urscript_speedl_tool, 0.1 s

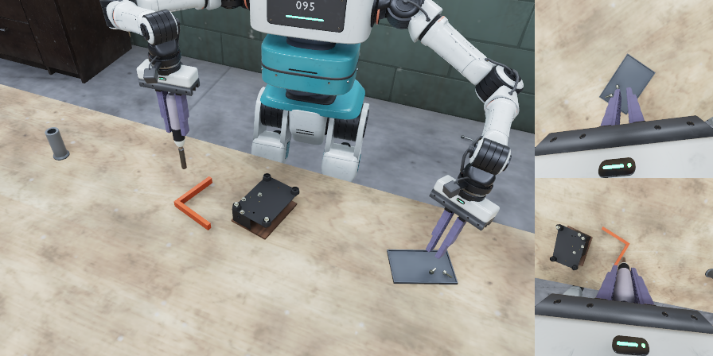R -224 682 906, 0 100 1, -95 0 32, 30. L 385 854 666, -22 97 -14, -65 -3 76, 14. Base. Camera 918, 0 68 73, 100 1 0

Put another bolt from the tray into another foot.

speedl(in_tool([0.000, 0.000, 0.000, 0.00, 0.00, 0.00]), a=5) # right
rq_move(254) # right
speedl(in_tool([-0.022, -0.022, 0.054, 0.05, -0.11, -0.05]), a=5) # left
rq_move(227) # left
set_base([0.000, 0.000, 0.00])
